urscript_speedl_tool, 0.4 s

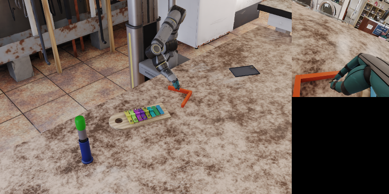R 129 893 1338, 35 93 12, 36 -1 -93, 0, tips 13 29 105, 13 48 105, 5 37 60. Base. Camera 967, -2 58 82, 100 3 0

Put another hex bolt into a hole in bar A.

speedl(in_tool([-0.136, 0.038, -0.054, -0.08, -0.12, 0.23]), a=5)
rq_move(255)
set_thumb([0.000, 0.000, 0.000])
set_index([0.000, 0.000, 0.000])
set_middle([0.000, 0.000, 0.000])
set_base([0.000, 0.000, 0.000])
